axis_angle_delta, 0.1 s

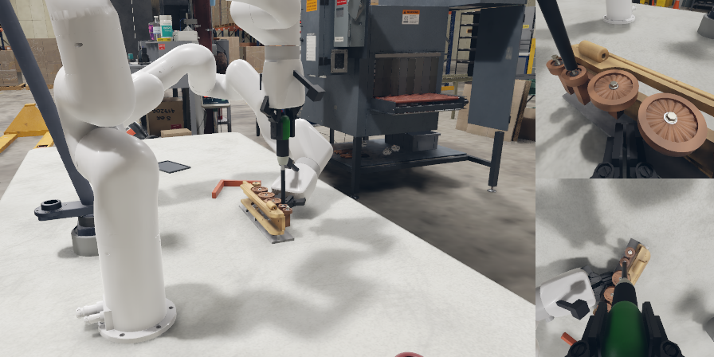R 424 -85 1017, 0 -1 -100, -90 -44 0, 34. L 443 -11 790, -72 -55 -41, -61 80 0, 3. Camera 37 -1019 1201, 34 90 -29, 94 -35 -1

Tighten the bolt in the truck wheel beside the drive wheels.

right position: 0.0 0.0 -0.4; rotation: 0.83 -0.55 -0.01 0.3; gripper: 0.0
left position: -0.1 0.1 -0.5; rotation: 0.65 -0.73 0.20 0.4; gripper: 0.6
